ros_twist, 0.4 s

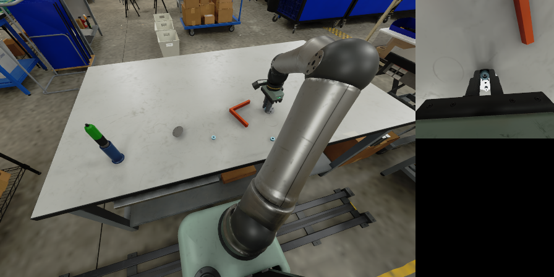R 502 -304 23, 1 -5 -100, 100 0 1, 17. Base. Camera 4 131 548, 58 -15 -80, -25 -97 0

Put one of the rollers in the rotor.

twist: {linear: {x: 0.001, y: -0.006, z: -0.017}, angular: {x: 0.25, y: 0.02, z: 0.00}}
gripper: {position: 0.000}
cmd_vel: {linear: {x: 0.000, y: 0.000}, angular: {z: 0.000}}
